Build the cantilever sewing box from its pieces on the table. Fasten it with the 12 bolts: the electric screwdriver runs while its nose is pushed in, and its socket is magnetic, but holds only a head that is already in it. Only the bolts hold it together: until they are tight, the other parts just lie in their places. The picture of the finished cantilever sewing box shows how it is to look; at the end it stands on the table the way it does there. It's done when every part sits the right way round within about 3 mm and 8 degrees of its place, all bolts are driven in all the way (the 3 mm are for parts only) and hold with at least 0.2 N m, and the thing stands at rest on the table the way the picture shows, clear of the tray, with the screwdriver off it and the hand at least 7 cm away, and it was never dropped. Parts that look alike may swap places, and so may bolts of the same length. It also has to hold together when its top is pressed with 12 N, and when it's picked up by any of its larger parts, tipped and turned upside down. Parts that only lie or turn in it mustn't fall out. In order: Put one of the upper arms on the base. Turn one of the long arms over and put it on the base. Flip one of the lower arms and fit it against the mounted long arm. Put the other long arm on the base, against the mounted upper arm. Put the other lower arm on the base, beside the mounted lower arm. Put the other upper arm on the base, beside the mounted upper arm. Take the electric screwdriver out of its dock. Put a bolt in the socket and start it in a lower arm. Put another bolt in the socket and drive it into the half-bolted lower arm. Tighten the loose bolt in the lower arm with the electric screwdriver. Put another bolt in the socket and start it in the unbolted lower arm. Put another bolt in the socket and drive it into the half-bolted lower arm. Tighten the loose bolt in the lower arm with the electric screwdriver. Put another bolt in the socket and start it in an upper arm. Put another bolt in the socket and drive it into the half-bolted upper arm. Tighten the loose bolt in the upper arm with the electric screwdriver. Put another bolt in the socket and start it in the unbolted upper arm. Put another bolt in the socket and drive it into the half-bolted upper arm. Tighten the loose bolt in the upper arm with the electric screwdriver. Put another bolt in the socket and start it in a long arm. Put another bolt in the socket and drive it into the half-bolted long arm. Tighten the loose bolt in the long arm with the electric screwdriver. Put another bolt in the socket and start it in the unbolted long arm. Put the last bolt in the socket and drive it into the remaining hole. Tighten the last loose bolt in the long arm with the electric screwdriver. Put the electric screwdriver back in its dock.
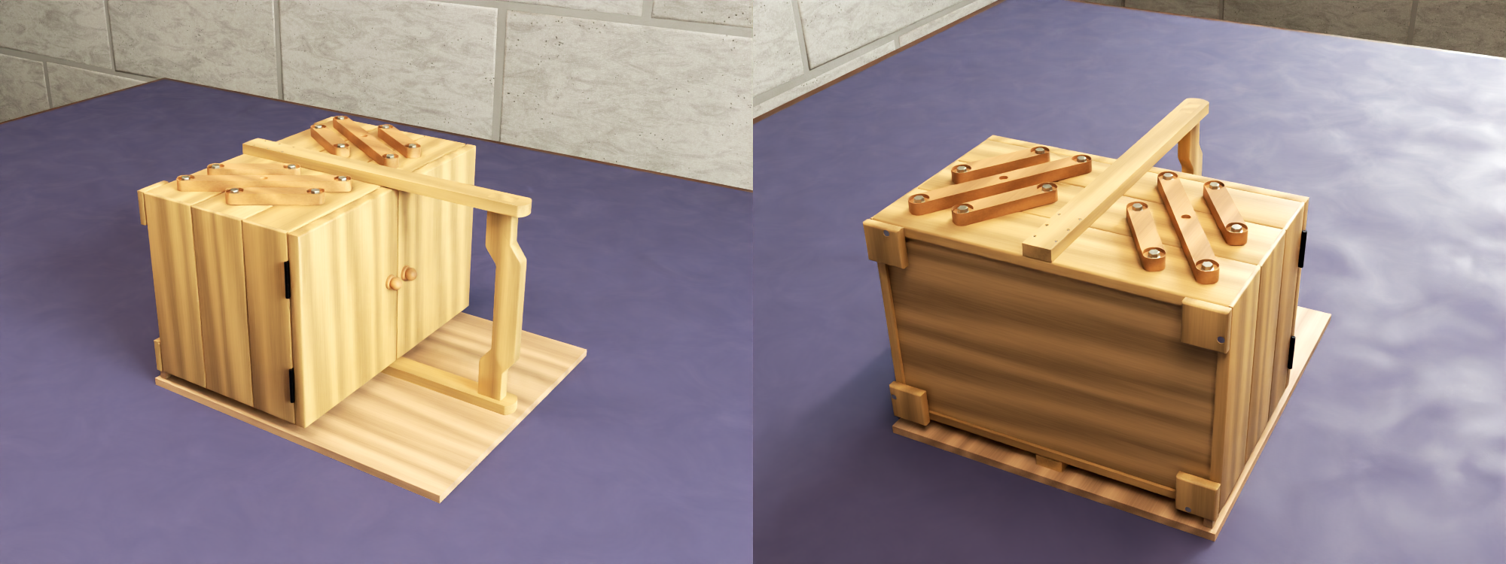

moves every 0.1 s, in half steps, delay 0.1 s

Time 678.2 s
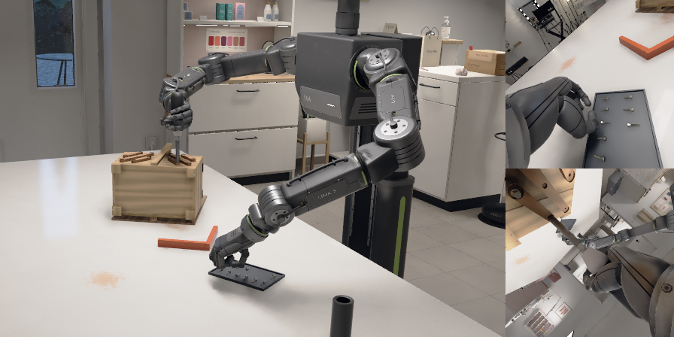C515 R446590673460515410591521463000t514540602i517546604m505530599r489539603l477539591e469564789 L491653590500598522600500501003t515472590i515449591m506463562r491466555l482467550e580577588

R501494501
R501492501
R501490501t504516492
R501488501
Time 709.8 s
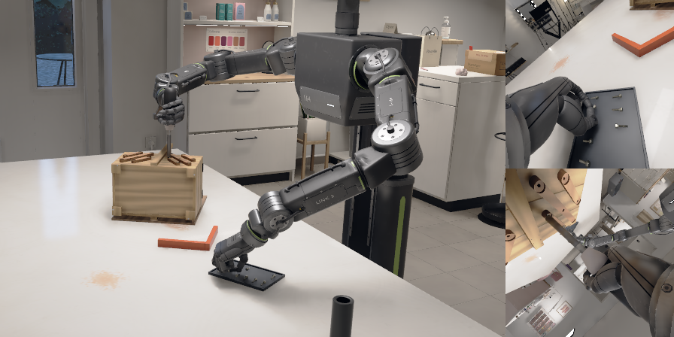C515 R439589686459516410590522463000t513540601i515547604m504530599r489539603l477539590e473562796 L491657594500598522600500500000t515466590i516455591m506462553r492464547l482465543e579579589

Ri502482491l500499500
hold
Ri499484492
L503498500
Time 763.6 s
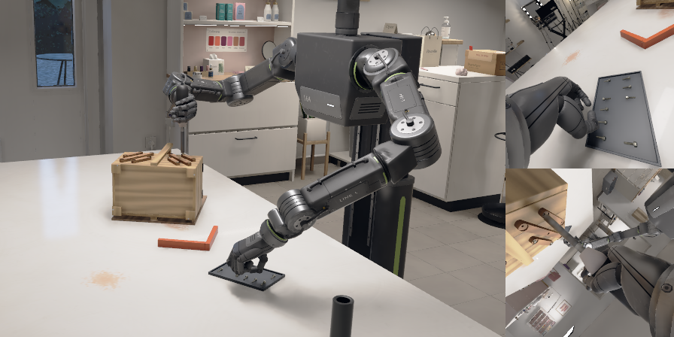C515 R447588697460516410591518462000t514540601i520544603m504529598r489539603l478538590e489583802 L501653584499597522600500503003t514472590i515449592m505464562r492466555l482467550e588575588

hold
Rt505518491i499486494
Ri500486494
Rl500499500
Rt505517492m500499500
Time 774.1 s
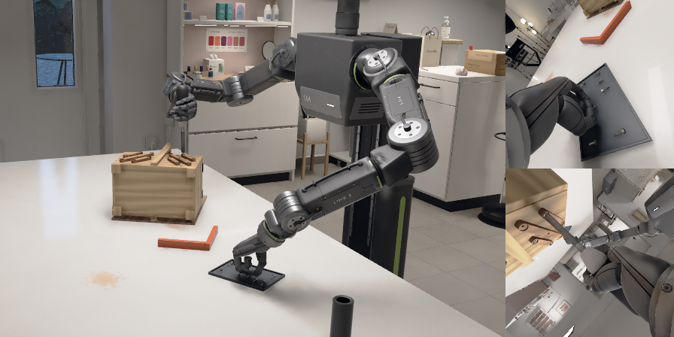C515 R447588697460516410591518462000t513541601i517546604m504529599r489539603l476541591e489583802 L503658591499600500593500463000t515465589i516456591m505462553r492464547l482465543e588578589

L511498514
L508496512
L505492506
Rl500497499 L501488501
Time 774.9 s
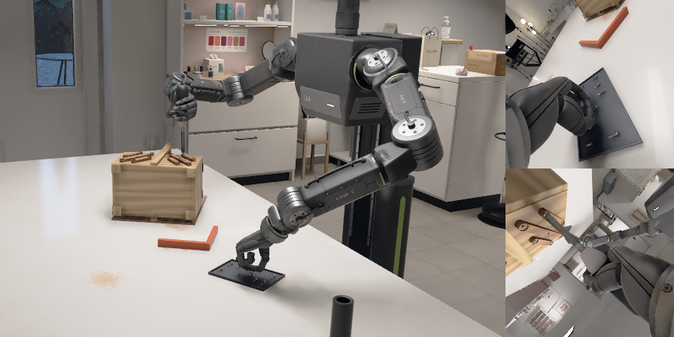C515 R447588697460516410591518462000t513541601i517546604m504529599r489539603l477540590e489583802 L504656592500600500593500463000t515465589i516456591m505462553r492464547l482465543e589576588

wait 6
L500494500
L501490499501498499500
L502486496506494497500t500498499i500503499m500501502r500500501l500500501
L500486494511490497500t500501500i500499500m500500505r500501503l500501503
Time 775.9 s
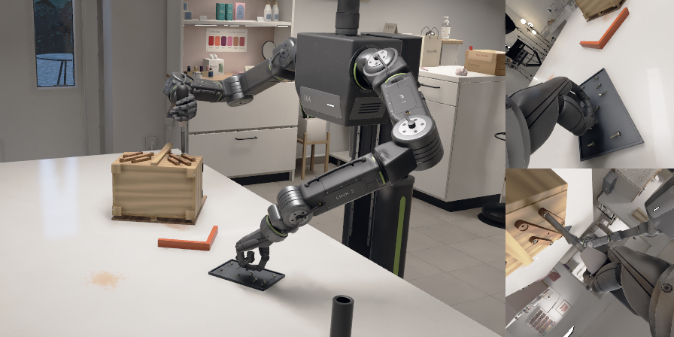C515 R447588697460516410591518462000t513541601i517546604m504529599r489539603l477540590e489583802 L504655592500600500593500463000t515465589i516456591m505462553r492464547l482465543e589576588

L500488489517484495500t500505501i499496501m500502507r500502507l501502506
L500490486521478494500t500504501m500501507r500501504l500501504
L499494484524476494500t500505501i499495501m500500505
Rl499498500 L499496484524476494500i500498500m500500502r500500502l500500501
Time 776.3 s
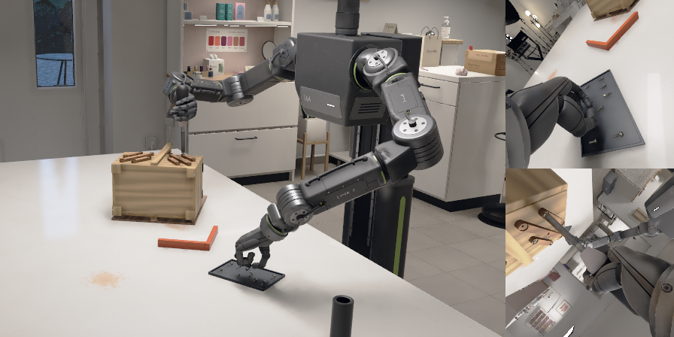C515 R447588697460516410591518462000t513541601i517546604m504529599r489539603l477540590e489583802 L503653590502599510596500472000t515469590i516452592m505464561r492466552l482467548e589576588

L500498489520482495500t500503500i500498500m500500501
L502498490513486496500l500500501
Lr500500502l500500501
Ll500500501
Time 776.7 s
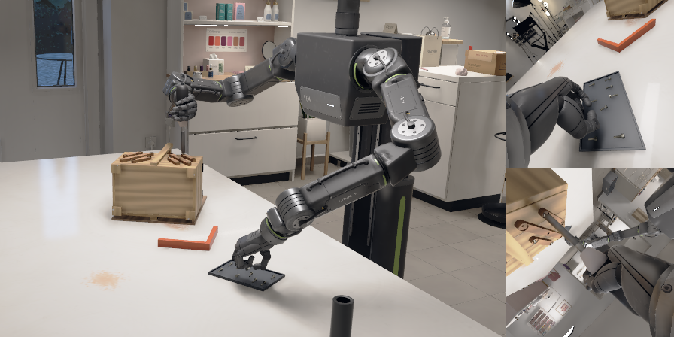C515 R447588697460516410591518462000t513541601i517546604m504529599r489539603l476540591e489583802 L503653589504598521598500482002t515472590i515450592m505464562r492466554l482467549e588577588

Rl500497499
hold
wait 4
Ri499484493
hold
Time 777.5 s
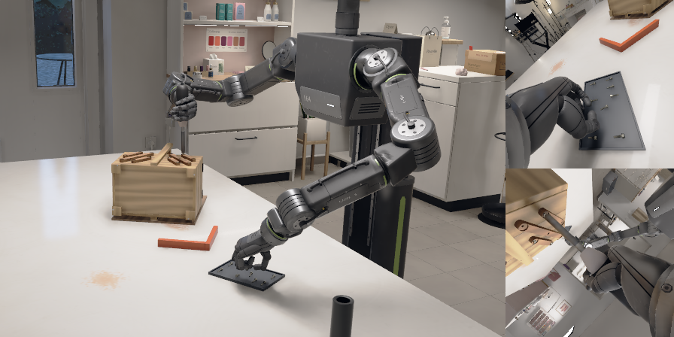C515 R447588697460516410591518462000t513541601i517546604m504529599r489539603l476540591e489583802 L503653589504598521599500483003t515472590i515449592m505464562r492466556l482467550e588577588

Ri498486494l501497499
Rt502514494i495491496m500498498
Ri495492496
Ri496489494
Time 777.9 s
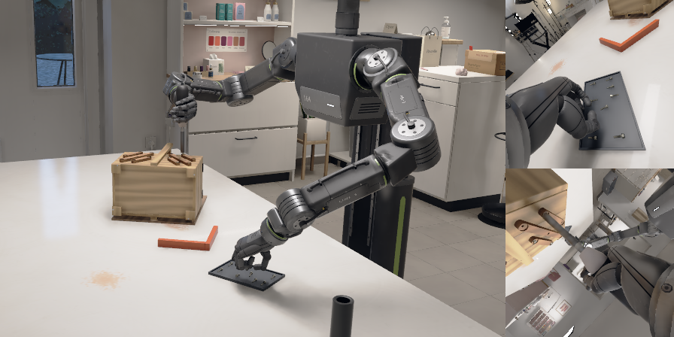C515 R447588697460516410591518462000t514541601i519545604m504529598r489539603l477539591e489583802 L503653588504598521599500483003t515472590i515449592m505464562r492466556l482467550e588577588

Ri498485493m500499500
Ri499484492
Rt503515493i501483492
Ri501483492
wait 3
Ri500484492
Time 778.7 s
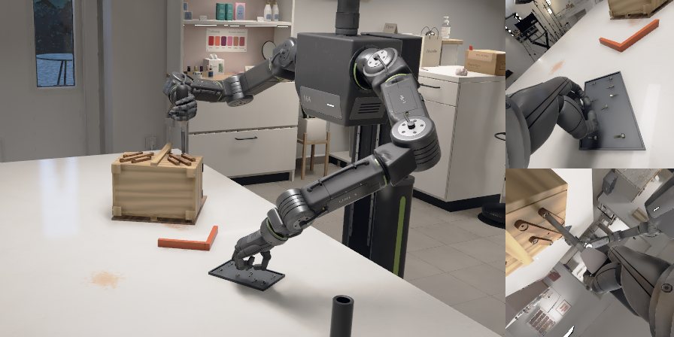C515 R447588697460516410591518462000t513541601i516546604m504529598r489539603l477539590e489583802 L503653589504598521599500483003t515472590i515449592m505464562r492466556l482467550e588577588

hold
hold
Ri498487494
hold
hold
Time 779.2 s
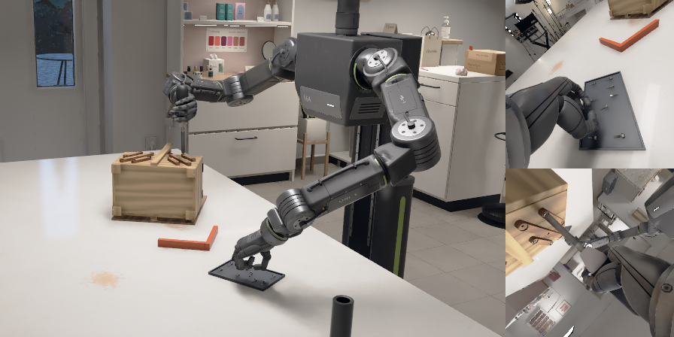C515 R447588697460516410591518462000t514541601i521545603m504529598r489539603l477539591e489583802 L503653589504598521599500483003t515472590i515449592m505464562r492466556l482467550e588577588

hold
Rl501498499
hold
Rm500498498
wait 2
Rm500499499 L501500501
Rt503514494 L501502504
Ri495487494 L501504507
Rl501498499 L503504511500502500500e493498498
Rt503515493i497485493m500499500 L503506511
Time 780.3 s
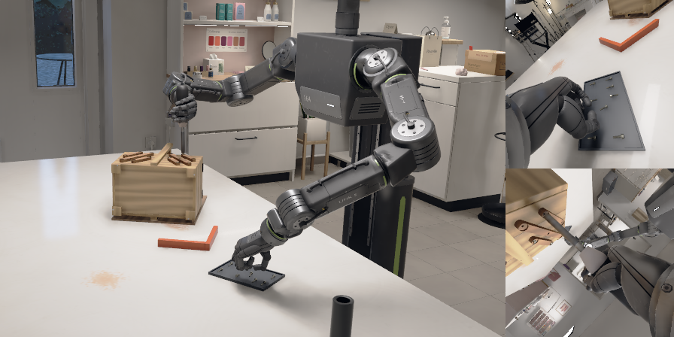C515 R447588697460516410591518462000t514540602i516547604m504529598r489539603l477539590e489583802 L503654589504598521599500483003t515472590i515449592m505464562r492466556l482467550e588577588

Rt504516492i502483492l501499500 L503506511501502501500
L503506511501502501500
Rt503515493i496486493 L503506511
Rl501498499 L503506511500502500500
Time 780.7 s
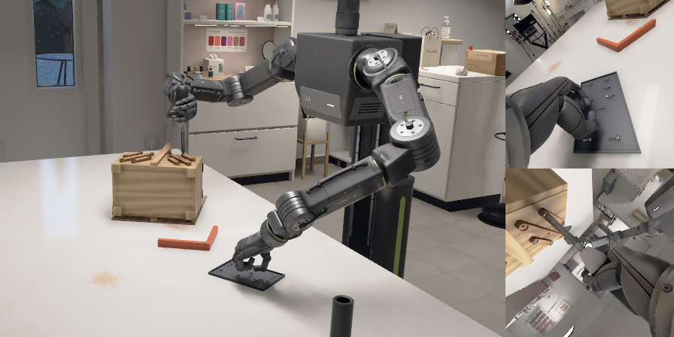C515 R447588697460516410591518462000t514541601i519545604m504529598r489539603l477539591e489583802 L503655591504598522598500482003t515472590i515449592m505464562r492466556l482467550e588577588

L501498499500500500500
Ri499484492
hold
hold
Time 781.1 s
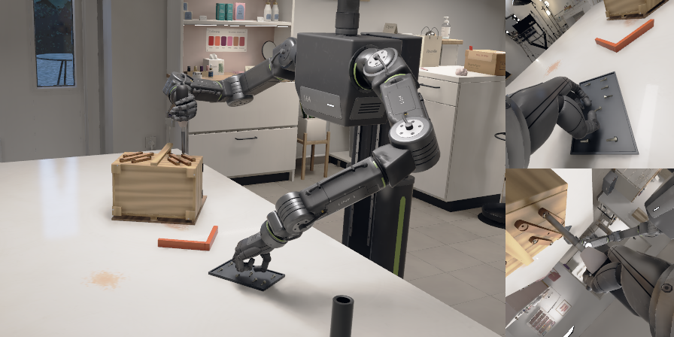C515 R447588697460516410591518462000t514541601i517546604m504529598r489539603l477538590e489583802 L503655591504597522598500482003t515472590i515449592m505464562r492466556l482467550e588577588

Rl500499500
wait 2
L501500501500502500500
L501502501
L501504501
L501508501
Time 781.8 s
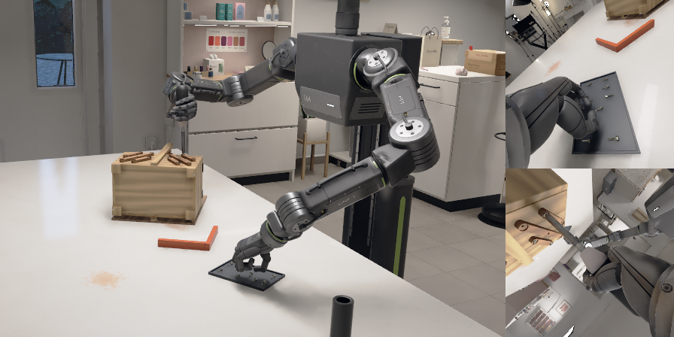C515 R447588697460516410591518462000t514540601i517546604m504529598r489539603l477539590e489583802 L503655591504597522598500481003t515472590i515449592m505464562r492466556l482467550e587577588

L503510500
L504512502
L504510502
L501510501
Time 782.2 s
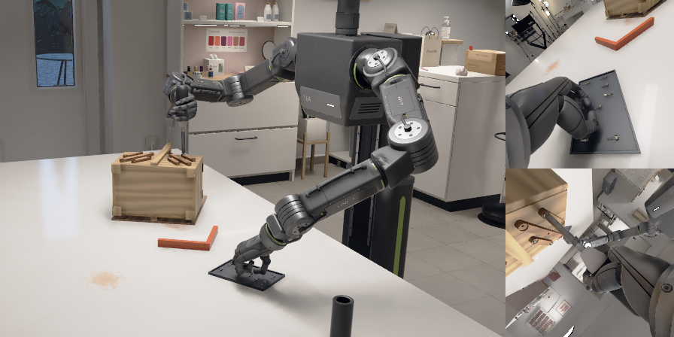C515 R447588697460516410591518462000t514540601i517546604m504529598r489539603l477539590e489583802 L503657591504597522598500481003t515472590i515449592m505464562r492466556l482467550e587578589

L501508501
hold
L501504501
hold
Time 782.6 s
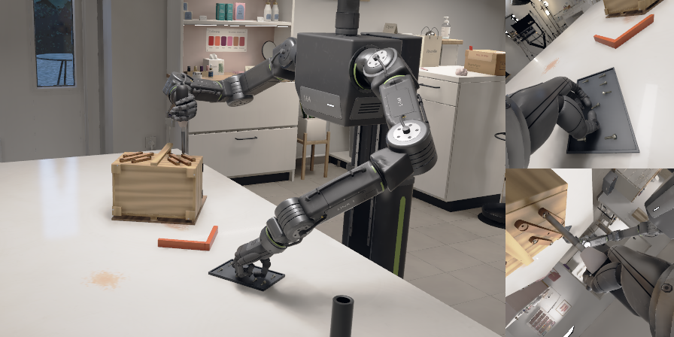C515 R447588697460516410591518462000t514540601i517546604m504529598r489539603l477539590e489583802 L503658591504597522598500481003t515472590i515449592m505464562r492466556l482467550e587579589

L501502501
L501502501
Rl500499500
Rm500499500 L501502501
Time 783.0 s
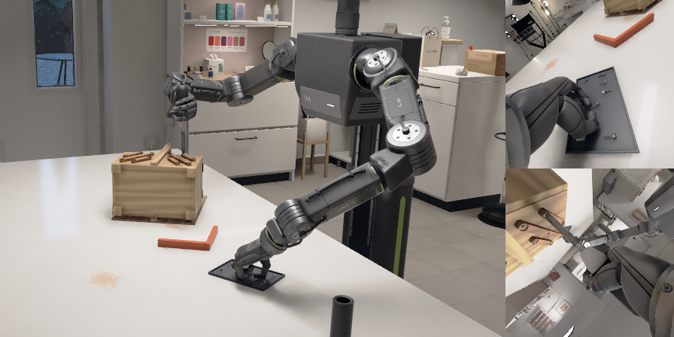C515 R447588697460516410591518462000t514540601i517546604m504529598r489539603l477539590e489583802 L503659591504597522598500481003t515472590i515449592m505464562r492466556l482467550e586580589

hold
L501498501
hold
Lt500500501i499499500
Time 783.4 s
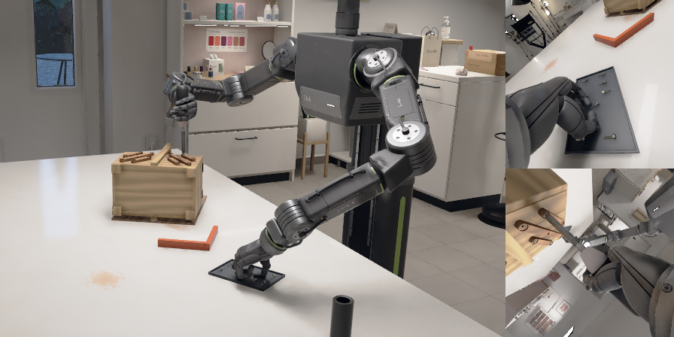C515 R447588697460516410591518462000t514540601i517546604m504529599r489539603l476539591e489583802 L503659591504597522598500481003t515472590i515450592m505464562r492466556l482467550e586580589

Rl501498499
Rt503515493
Rm500499499
hold
L501502499
L503504500t500499500i500501500
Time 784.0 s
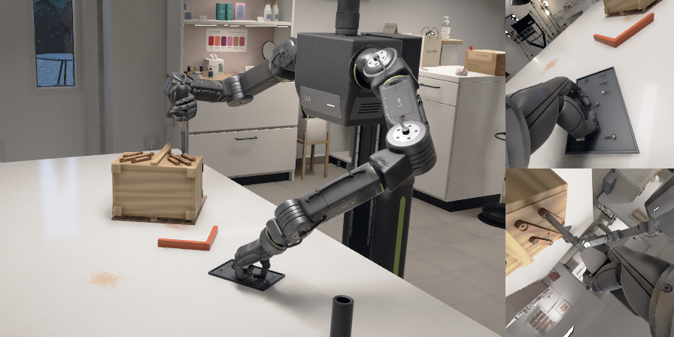C515 R447588697460516410591518462000t514541601i517546604m504529598r489539603l477539590e489583802 L503659591504597522598500481003t515472591i515449592m505464562r492466556l482467550e586580589

Lt500498499i500502499
L501504501t500496498i501504498m500500498r500500498l501500499
Lt500495498i501505498m500500497l501500498
Lr500500497
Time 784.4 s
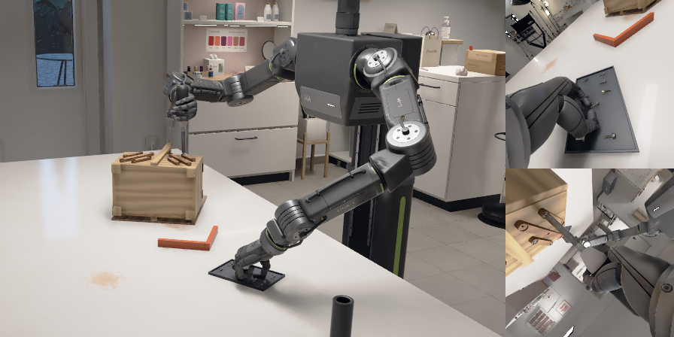C515 R447588697460516410591518462000t514541601i517546604m504529598r489539603l477539590e489583802 L503660591504597522598500481000t515469589i516451590m505464561r492466555l482467549e586580590

Lt500497499i500503499m500500497l500500498
Lt500497500m500500497r500500498l500500498
Li500502500r500500498
Li500502500m500500497r500500498l500500498
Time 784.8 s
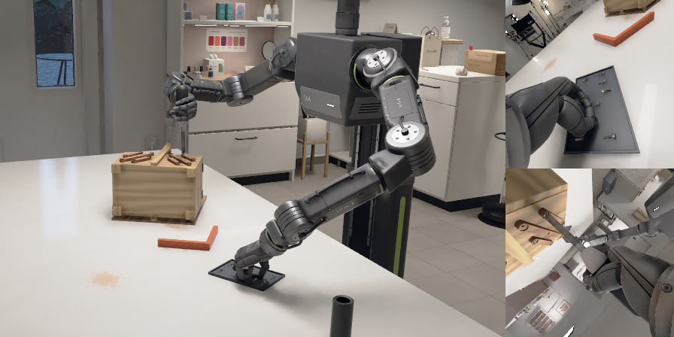C515 R447588697460516410591518462000t514541601i517546604m504529598r489539603l477539590e489583802 L503660591504597522598500481000t515465588i516455589m505464557r492466552l482467547e586580590

Lt500498500i500503500r500500498
Lt500497499m500500497r500500498l500499498
Rl500499500 Lm500499498r500500498
Li500503499r500499498l500499498
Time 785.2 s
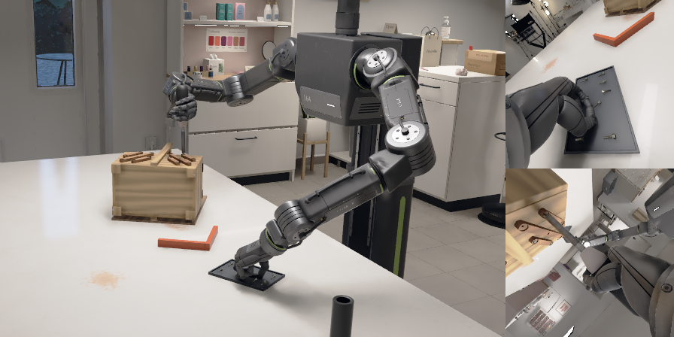C515 R447588697460516410591518462000t514541601i517546604m504529598r489539603l477539590e489583802 L503660591504597522598500481000t515465589i516455590m506464554r492466550l482466544e586580590

Lm500499499
Rl500498499 Lr500499499l500499499
Lt500496499r500499499
hold
L503496500
L501490501i501504498r499499499
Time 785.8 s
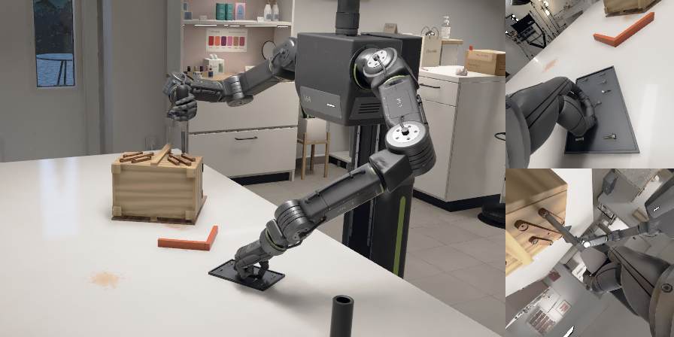C515 R447588697460516410591518462000t513541601i517546604m504529598r489539603l477539590e489583802 L503659591504597522598500481000t515465589i516455591m506463553r492465547l482465543e586580590

L501486501
L501482501
L503482500t501496498
L501502501
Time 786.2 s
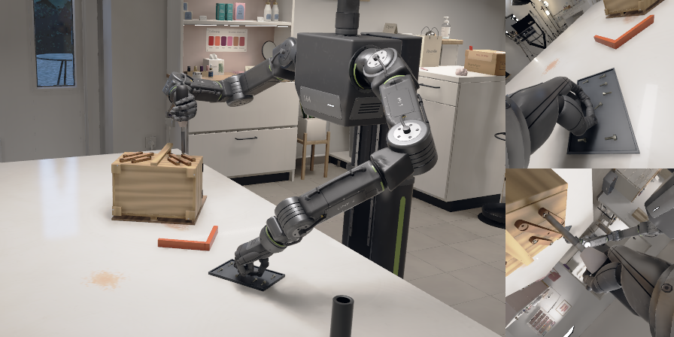C515 R447588697460516410591518462000t513541601i517546604m504529598r489539603l477539590e489583802 L503657591504597522598500481000t515465589i516455591m506463553r491464547l482465543e587578589

hold
hold
hold
hold
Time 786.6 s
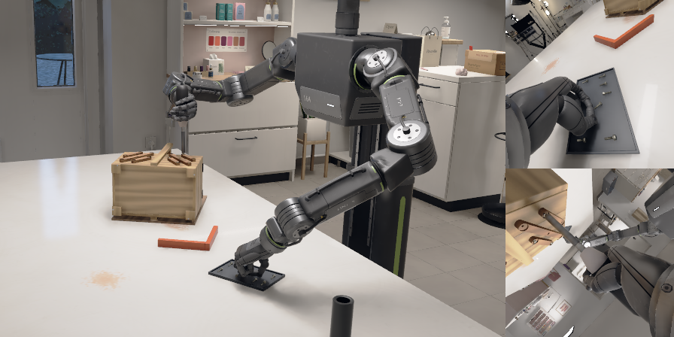C515 R447588697460516410591518462000t513541601i517546604m504529598r489539603l477539590e489583802 L503658591504597522598500481000t515465589i516455591m506463553r491464547l482465543e587579589

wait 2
Li500504498
L503494500
L501490499
L500482494t501497499i501503499m500500501r500500501l500501501
L499476493t500500499i500501500m500501504r500500503l501502502
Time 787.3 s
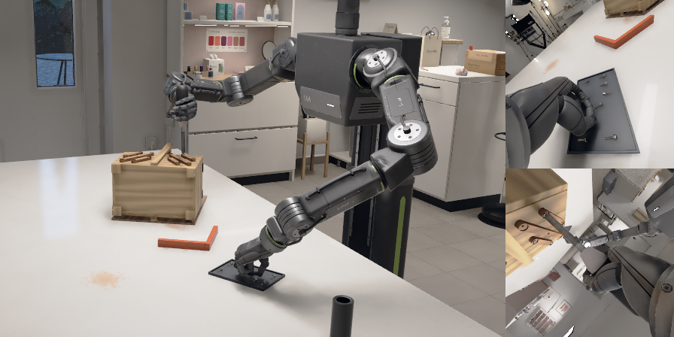C515 R447588697460516410591518462000t513541601i517546604m504529598r489539603l477539590e489583802 L503657591504597522598500481000t515465589i516455591m506463553r491464547l482465543e587579589

L499474490t500506501i499495501m500501508r501503505l501502506
L499476490t500507501i499494501m500500507r500501504l500501504
L500482492500502500500t500506501m500500505
Lr500500502l500500501
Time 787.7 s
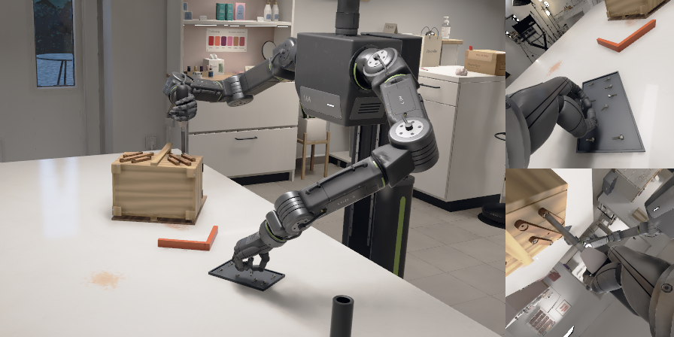C515 R447588697460516410591518462000t513541601i517546604m504529598r489539603l477539590e489583802 L503654589504597522598500481001t515471590i515450592m506463561r491465552l482467548e587577588

Lm500500502l500500501
L500498500r500500502l500500501
Lr500500502l500500501
hold
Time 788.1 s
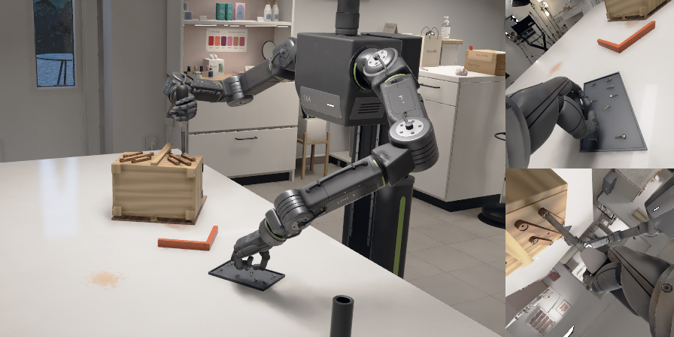C515 R447588697460516410591518462000t513541601i517546604m504529598r489539603l477539590e489583802 L503653589504597522598500480003t515472590i515449592m506463563r492466554l482467549e587577588

Ll501500501
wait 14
Rl501498500
hold
hold
hold
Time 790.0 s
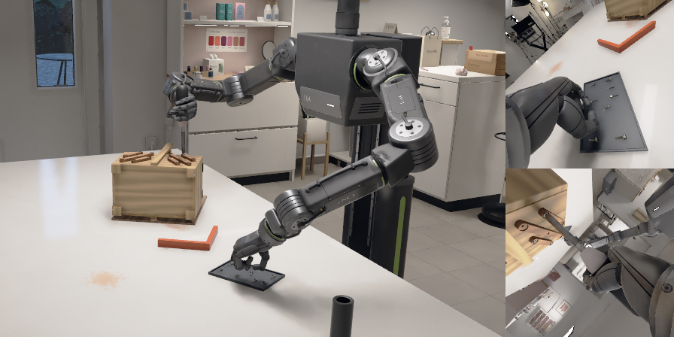C515 R447588697460516410591518462000t514541601i517546604m504529598r489539603l476539591e489583802 L503653589504597522598500480003t515472590i515449592m506463563r492466555l482467550e587577588

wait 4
Ri499483491
hold
hold
Ri498485492
Rl502498499
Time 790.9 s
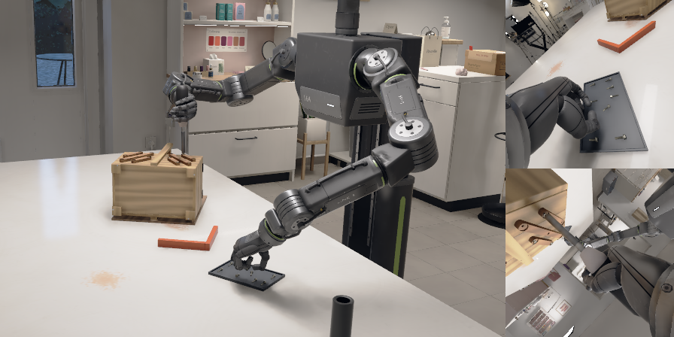C515 R447588697460516410591518462000t514541601i518545604m504529598r489539603l476539591e489583802 L503653589504597522598500480003t515472590i515449592m506463563r492466555l482467550e587577588

L503500503500498500500
Ri500483492 L503502506
L504504510500496500500
Rl501499499 L505504511
